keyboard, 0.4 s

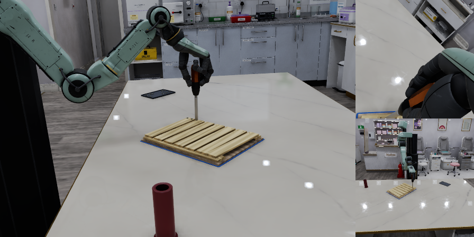R 48 277 1240, 0 100 -1, 96 0 28, 19, tips 19 37 148, 30 72 149, 8 77 149, -14 51 67. Base. Camera 445, -2 32 95, 100 5 0

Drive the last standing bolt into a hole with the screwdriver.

> s1 x15
